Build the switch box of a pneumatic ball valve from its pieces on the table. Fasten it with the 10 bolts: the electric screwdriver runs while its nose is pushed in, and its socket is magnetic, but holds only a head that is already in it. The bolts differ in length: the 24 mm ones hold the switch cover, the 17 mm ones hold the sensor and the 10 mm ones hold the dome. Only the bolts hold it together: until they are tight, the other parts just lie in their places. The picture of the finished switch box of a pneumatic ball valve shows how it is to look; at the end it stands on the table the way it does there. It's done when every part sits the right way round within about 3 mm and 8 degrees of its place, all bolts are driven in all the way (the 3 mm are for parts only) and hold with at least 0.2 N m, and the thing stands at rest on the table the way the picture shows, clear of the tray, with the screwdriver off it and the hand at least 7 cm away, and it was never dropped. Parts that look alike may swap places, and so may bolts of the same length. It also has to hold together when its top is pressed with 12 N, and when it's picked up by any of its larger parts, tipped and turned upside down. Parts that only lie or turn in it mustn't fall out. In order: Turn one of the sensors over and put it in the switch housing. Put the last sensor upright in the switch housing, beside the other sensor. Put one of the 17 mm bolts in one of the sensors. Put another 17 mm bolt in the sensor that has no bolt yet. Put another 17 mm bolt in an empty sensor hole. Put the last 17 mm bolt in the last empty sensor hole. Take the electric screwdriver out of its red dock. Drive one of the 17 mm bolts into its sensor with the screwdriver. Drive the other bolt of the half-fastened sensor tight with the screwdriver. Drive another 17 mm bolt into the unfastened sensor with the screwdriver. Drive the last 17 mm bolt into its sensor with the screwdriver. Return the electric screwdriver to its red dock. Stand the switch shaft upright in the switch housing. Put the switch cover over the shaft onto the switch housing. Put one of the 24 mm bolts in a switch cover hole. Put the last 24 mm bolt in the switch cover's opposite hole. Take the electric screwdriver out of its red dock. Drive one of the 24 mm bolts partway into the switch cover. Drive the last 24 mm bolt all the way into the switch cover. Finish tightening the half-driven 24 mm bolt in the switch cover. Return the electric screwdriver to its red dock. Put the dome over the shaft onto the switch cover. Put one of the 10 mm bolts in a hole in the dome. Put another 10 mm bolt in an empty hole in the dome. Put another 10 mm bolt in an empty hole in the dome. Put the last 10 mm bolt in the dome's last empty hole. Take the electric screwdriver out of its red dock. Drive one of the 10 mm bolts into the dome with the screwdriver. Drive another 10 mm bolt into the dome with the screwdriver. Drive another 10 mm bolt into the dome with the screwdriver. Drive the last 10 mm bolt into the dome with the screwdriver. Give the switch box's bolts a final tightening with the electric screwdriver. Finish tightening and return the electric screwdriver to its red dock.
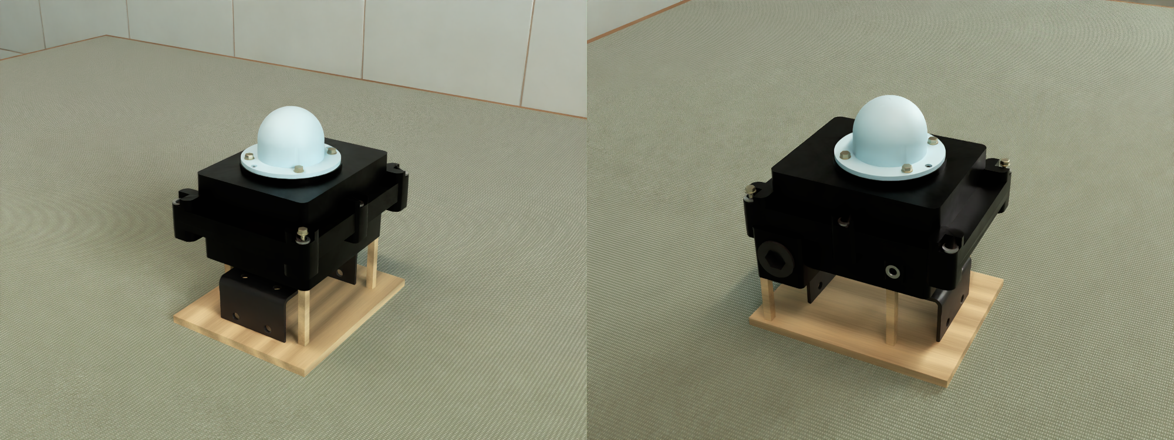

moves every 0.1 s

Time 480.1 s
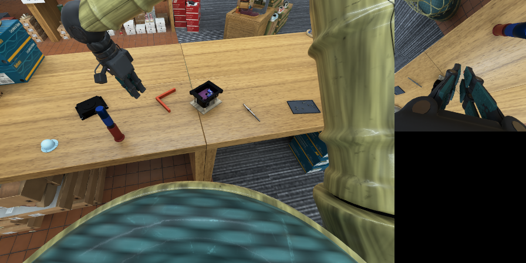C553 R443595371521597514421509561010e545494341

R494499497 B500500582
B500500580
R501500500 B500500577
R505500501500501500500 B500500574
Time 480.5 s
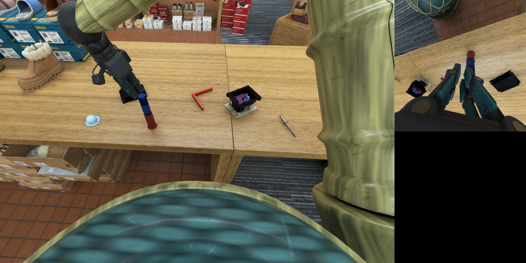C553 R443595371522597515421509560010e543494341

R507500502 B500500568
R510499503500502500500e510502503 B500500562
R513500505500503500500 B500500555
R516500506500503501500 B500500547
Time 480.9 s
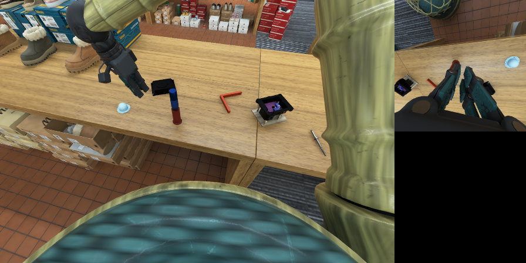C553 R447595372522597514422509563010e543494343

R517500505500503500500 B500500538
R520499505500504500500 B500500528
R522499506500504500500 B500500519
R524500507500504500500
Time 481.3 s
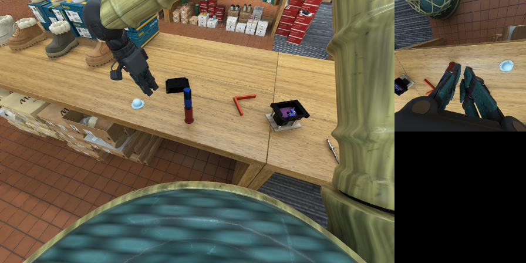C553 R456595375523597513426508567010e550493342

R523500506500504500500e520500500
R519500504499504500500
R512499503
R505499501500501500500
